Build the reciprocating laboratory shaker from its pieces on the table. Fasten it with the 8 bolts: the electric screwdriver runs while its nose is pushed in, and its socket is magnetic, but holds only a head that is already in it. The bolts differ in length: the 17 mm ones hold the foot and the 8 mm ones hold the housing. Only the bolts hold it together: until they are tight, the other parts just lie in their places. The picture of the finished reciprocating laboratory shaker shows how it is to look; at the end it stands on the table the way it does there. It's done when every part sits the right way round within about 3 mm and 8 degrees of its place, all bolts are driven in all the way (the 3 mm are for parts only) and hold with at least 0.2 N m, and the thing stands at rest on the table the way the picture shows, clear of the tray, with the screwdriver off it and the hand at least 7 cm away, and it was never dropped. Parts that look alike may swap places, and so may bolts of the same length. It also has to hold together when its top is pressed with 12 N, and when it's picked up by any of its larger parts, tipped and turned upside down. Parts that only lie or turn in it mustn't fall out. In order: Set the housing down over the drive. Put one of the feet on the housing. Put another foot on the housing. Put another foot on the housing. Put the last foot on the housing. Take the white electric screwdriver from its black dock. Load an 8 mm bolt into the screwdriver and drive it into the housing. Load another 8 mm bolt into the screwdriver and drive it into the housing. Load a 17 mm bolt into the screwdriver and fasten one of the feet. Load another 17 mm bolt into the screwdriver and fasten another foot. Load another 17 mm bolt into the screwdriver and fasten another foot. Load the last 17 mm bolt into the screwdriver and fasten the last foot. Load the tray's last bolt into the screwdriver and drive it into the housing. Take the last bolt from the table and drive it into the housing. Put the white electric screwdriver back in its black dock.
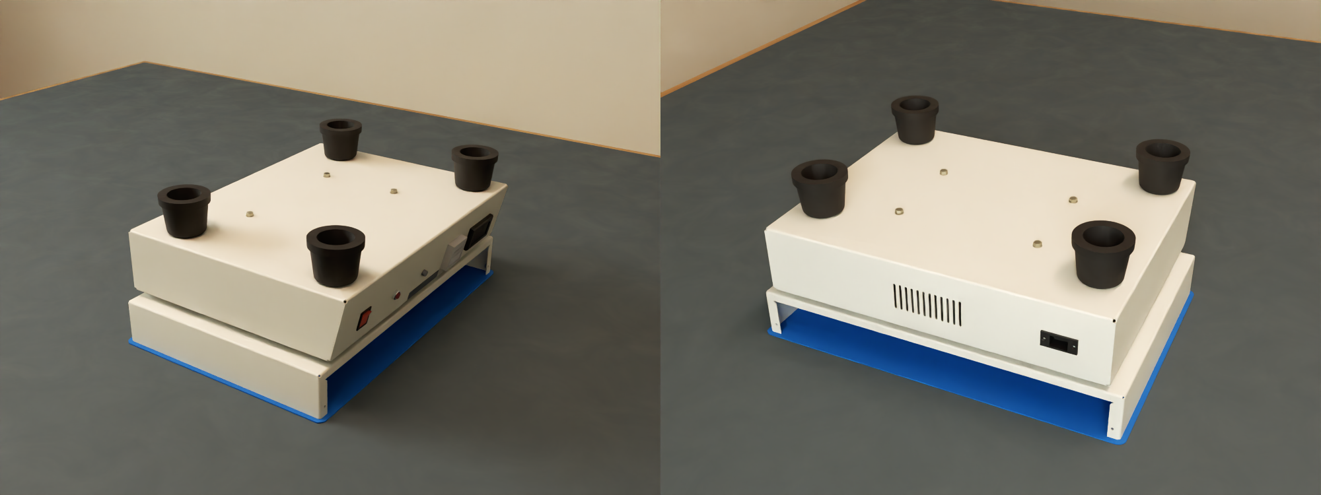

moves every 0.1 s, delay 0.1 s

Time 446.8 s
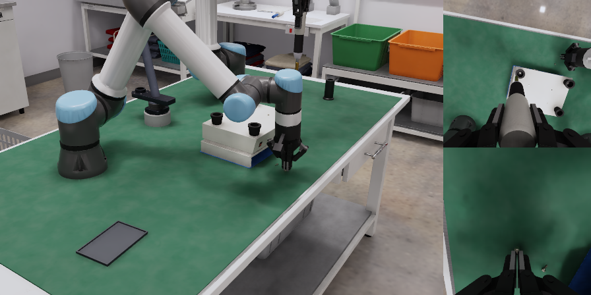C525 R553670584506599512409500542002 L565575646499600499459499409034

R496479501501490495500 L497499493500499500500
R494478501501483491500 L494498485500498500500
R492480500500477487500 L491498475499498500500
R490482500499474485500 L488498466500498500500
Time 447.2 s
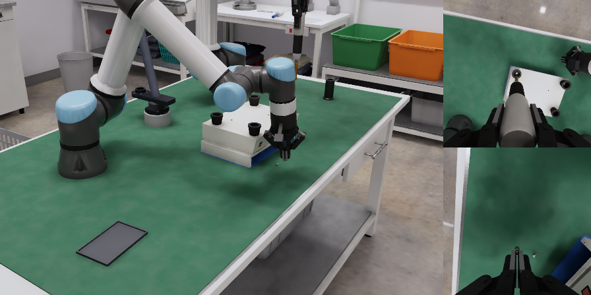C525 R551661584514598516403511523001 L563574641499600499461499408034

R489483501498472484500 L486497460500497500500
R489483501497472482500 L484497456499496500500
R489484502496472481500 L483497455499496500500
R489484501494472481500 L483497454499496500500
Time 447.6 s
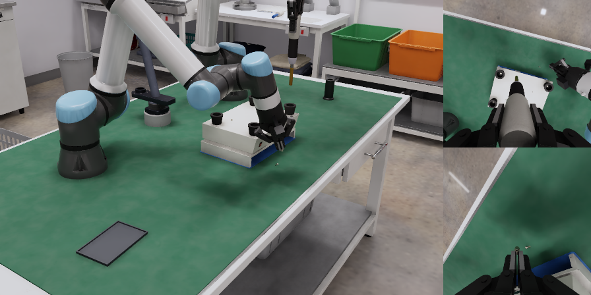C525 R546653584532592522409536481001 L556573623500600499466499406034

R489484501493473481500 L483497454499496501500
R489484500492474481500 L483497455499496501500
R489483500490475480500 L484498455500496500500
R489483501489476479500 L484499459500497500500
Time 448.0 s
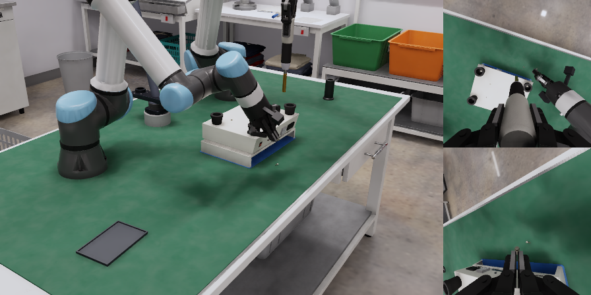C525 R541646585548583528439555443002 L549572603500600498472498404034

R489484501488476479500 L484501465499497500500
R489484500487478479500 L485502475499498500500
R488483500486479478500 L486504485
R488484501485479478500 L489505493500499501500
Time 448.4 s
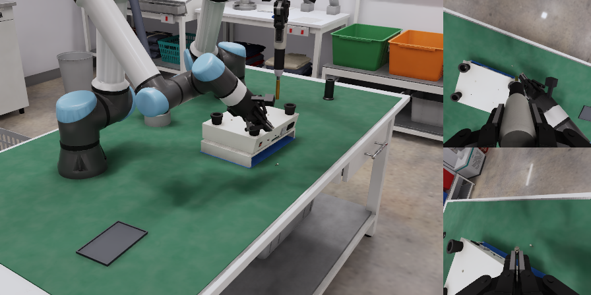C525 R536638585563570533482555418001 L542573589500600498475498403034

R489484501484480478500 L492504498
R490484501483482477500 L496502501
R490483501483484477500
R491485502483485478500 L500498500
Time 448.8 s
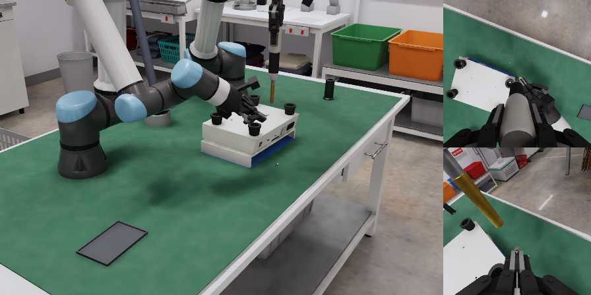C525 R531631585575554537523531408002 L539575588499600499476498403034

R496489503485488481500
R501494504489491486500
R506498505492494490500
R508502505496497494500
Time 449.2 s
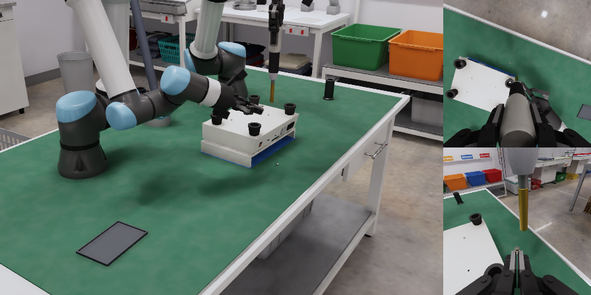C525 R530626587581542540543503410002 L539575588499600498476498403034

R508503504
R505502502
R502501500
hold
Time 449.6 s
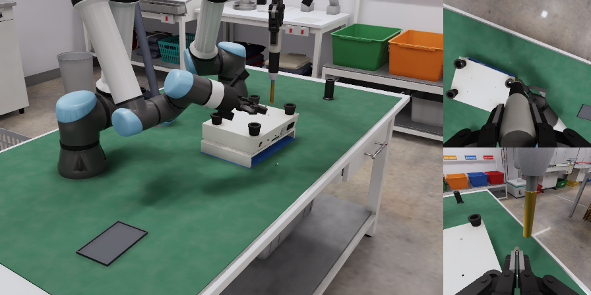C525 R533627588582540540544500410002 L539575588499600499476498403034

hold
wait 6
L497500502
L494502503
L492503503
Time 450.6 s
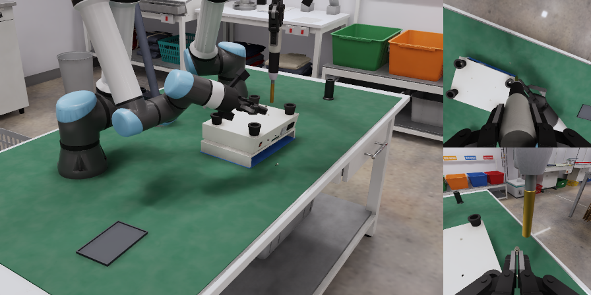C525 R533627588582540540544500410002 L539575588499600499476498403034

L492505503
L494504502
L497503501
L499502501
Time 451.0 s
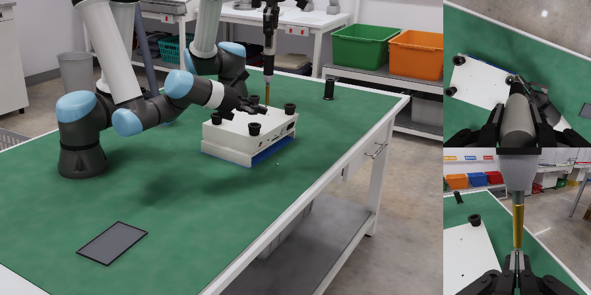C525 R533627588582540540544500410002 L536577589499600498476498403034

L500501500
L500500500
hold
hold
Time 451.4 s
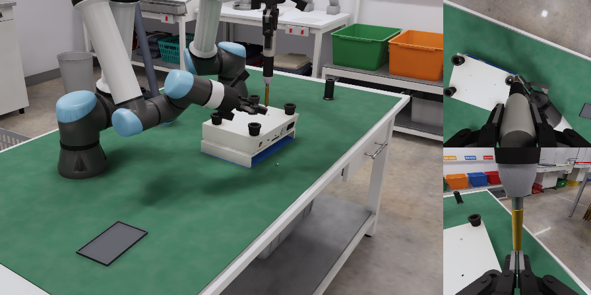C525 R533627588582540540544500410002 L535578590499600499476498403034

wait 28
L500500499500502500500
L501500499500506500500
L501500500500509499500
L501500501499510499500
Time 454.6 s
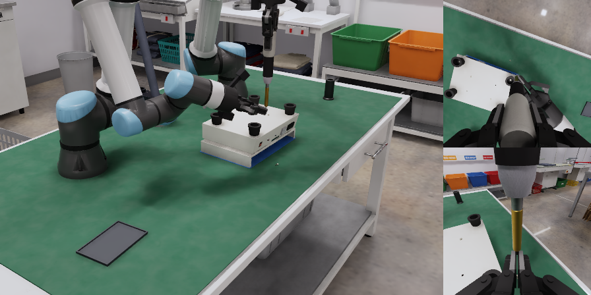C525 R533627588582540540544500410002 L536578589499600499472499404034

L500501501499510499500
L500500501500509499500
L498500501500509499500
L498500500500510500500
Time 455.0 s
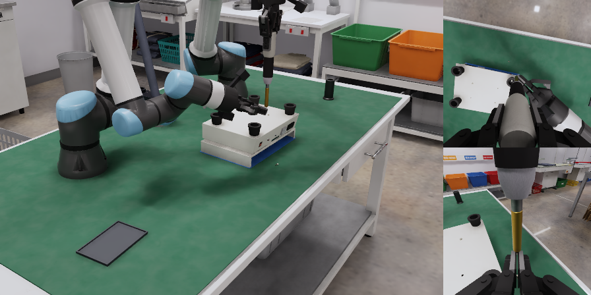C525 R533627588582540540544500410002 L535579590499600498458498409034

R500499500 L498500498500510500500
L499500497500509500500
L500500497500509500500
L503500498500510501500
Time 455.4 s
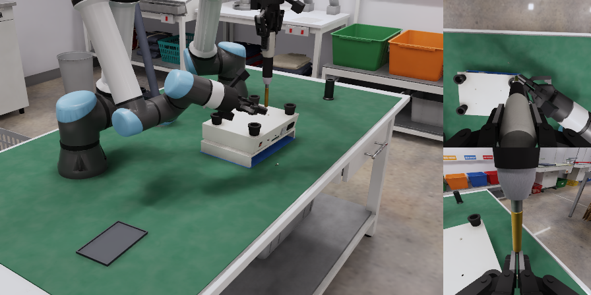C525 R533627588582540540544500410001 L535579589500600499445499416034

L503500499499510501500
L503499501498510500500
L501499502499509499500
L500499503499509499500
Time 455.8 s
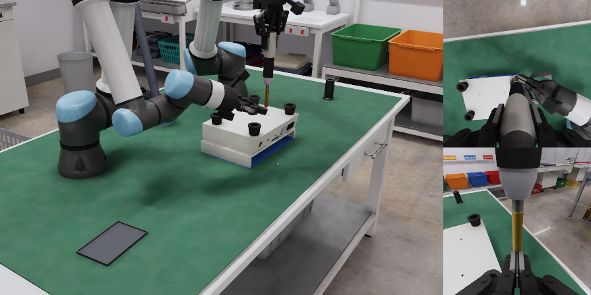C525 R533627588582540540544500410001 L536579589498600499433498426034

L498500503499510499500
L497499501500510499500
L498499499501504499500
L500499498501496500500
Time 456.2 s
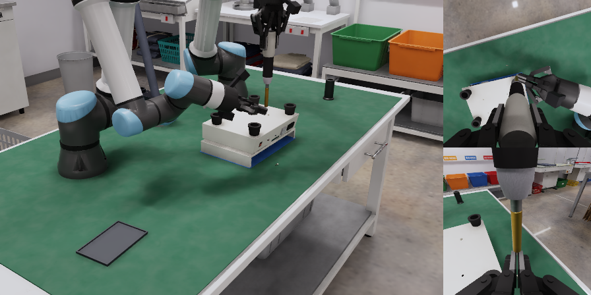C525 R533627588582540540544500410002 L535579590499600498423498436034

L502500498500483501500
L501500499499467500500
L500499500499457500500
L500499500499454500500
